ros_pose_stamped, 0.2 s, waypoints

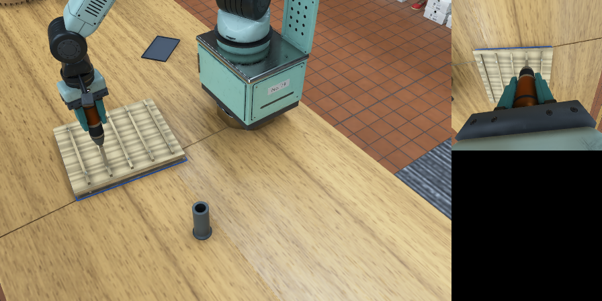R 474 4 208, 0 0 -100, 100 1 0, 35. Camera 645 818 912, -39 -57 -73, -82 57 -1
pose: {position: {x: 0.4737, y: 0.0045, z: 0.2076}, orientation: {x: -0.704, y: -0.710, z: 0.002, w: 0.001}}
gripper: {position: 0.0349}

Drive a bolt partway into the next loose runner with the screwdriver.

pose: {position: {x: 0.4736, y: 0.0044, z: 0.2034}, orientation: {x: -0.704, y: -0.710, z: -0.001, w: 0.000}}
gripper: {position: 0.0002}
